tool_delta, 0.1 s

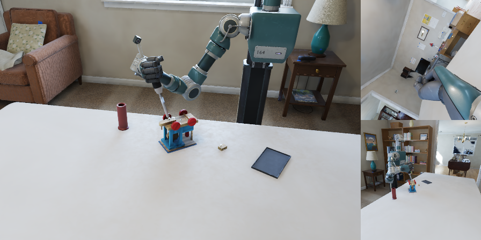R -41 328 915, 84 -26 -47, -49 -3 -87, 0, tips 36 65 101, 20 41 65, 5 39 66, -10 35 66, -22 30 63. Base. Camera 662, 1 51 86, 100 -1 0

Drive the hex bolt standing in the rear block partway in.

R499500500500500500500t499502500i500505490m500505489r499506480l499510483 B500500500
